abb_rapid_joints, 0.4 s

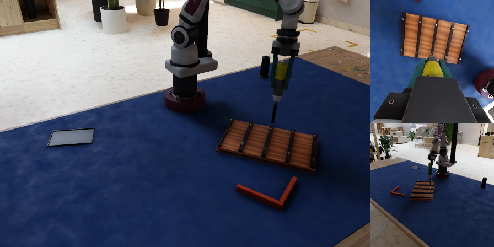R joints -27 19 104 -32 65 66, 369 134 202, 14 -16 -98, -75 -67 0, 33. Camera 1036 -634 653, -72 45 -53, 52 85 1
MoveAbsJ [-27.1,18.7,103.8,-32.0,64.7,65.6], vmax, fine, tool0;
g_MoveTo 32.8;

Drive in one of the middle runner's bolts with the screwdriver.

MoveAbsJ [-27.1,18.6,103.7,-32.1,64.8,65.6], vmax, fine, tool0;
g_MoveTo 22.8;
